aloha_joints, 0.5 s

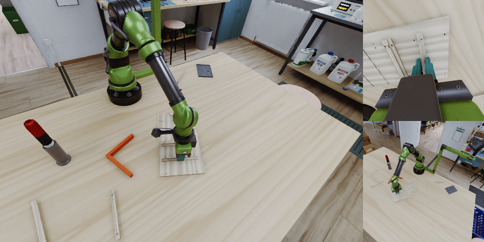R joints 5 41 10 93 -24 55 -66, 468 17 27, 0 0 -100, 87 -50 0, 11. Camera 703 -203 584, -50 44 -74, 59 80 8
[0.093, 0.710, 0.178, 1.615, -0.414, 0.967, -1.158, 0.12]

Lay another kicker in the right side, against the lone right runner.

[0.094, 0.685, 0.180, 1.610, -0.420, 1.004, -1.173, 0.37]
